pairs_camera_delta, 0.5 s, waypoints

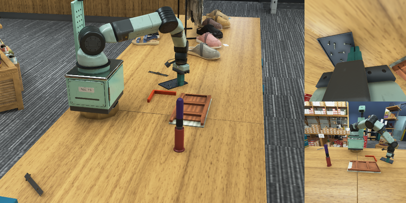R 164 -104 2299, 1 90 43, 60 34 -72, 3. Camera 901, -1 -90 -43

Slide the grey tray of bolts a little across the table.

position x=-17 y=+5 z=-7 rotation rx=-0.2 ry=+3.6 rz=+1.6 grip=+1
